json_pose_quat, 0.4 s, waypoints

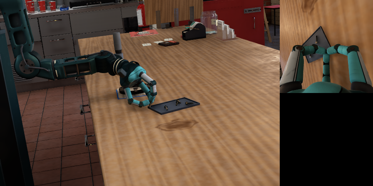R 516 56 780, 61 -23 -76, -71 28 -65, 6, tips 0 -11 136, 9 5 136, -10 6 136. Base. Camera 995 -1219 1194, -36 89 -27, 93 35 -11
{"arm": {"position": [0.516, 0.056, 0.780], "rotation": [0.198, -0.531, 0.774, -0.283], "gripper": 0.006, "thumb": [0.000, -0.011, 0.136], "index": [0.009, 0.005, 0.136], "middle": [-0.010, 0.006, 0.136]}, "base": [0.000, 0.000, 0.000]}

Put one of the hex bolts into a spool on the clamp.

{"arm": {"position": [0.512, 0.056, 0.778], "rotation": [0.148, -0.545, 0.797, -0.214], "gripper": 0.000, "thumb": [0.000, -0.009, 0.134], "index": [0.008, 0.003, 0.134], "middle": [-0.008, 0.004, 0.135]}, "base": [0.000, 0.000, 0.001]}
